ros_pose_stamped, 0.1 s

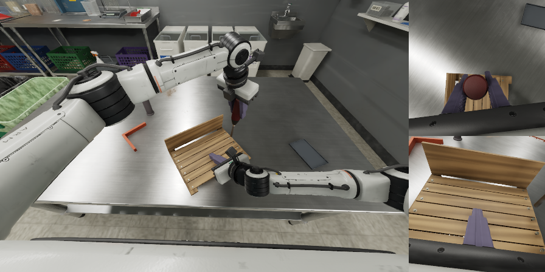R 457 -25 35, 66 43 -62, 55 -84 0, 0. L 571 -122 193, 24 -25 -94, -72 -69 0, 37. Base. Head 2 51. Camera 146 2 559, 63 2 -78, 3 -100 0
right_pose: {position: {x: 0.4565, y: -0.0247, z: 0.0349}, orientation: {x: -0.862, y: -0.256, z: -0.420, w: 0.124}}
right_gripper: {position: 0.0000}
left_pose: {position: {x: 0.5715, y: -0.1216, z: 0.1934}, orientation: {x: 0.906, y: -0.385, z: 0.160, w: 0.069}}
left_gripper: {position: 0.0367}
base: {forward: 0.0000, left: 0.0000, turn_left: 0.000}
head: {pan: 0.029, tilt: 0.888}

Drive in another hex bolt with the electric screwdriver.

right_pose: {position: {x: 0.4556, y: -0.0258, z: 0.0300}, orientation: {x: -0.865, y: -0.256, z: -0.414, w: 0.122}}
left_pose: {position: {x: 0.5578, y: -0.1311, z: 0.2024}, orientation: {x: 0.906, y: -0.385, z: 0.160, w: 0.068}}
left_gripper: {position: 0.0202}
head: {pan: 0.031, tilt: 0.888}
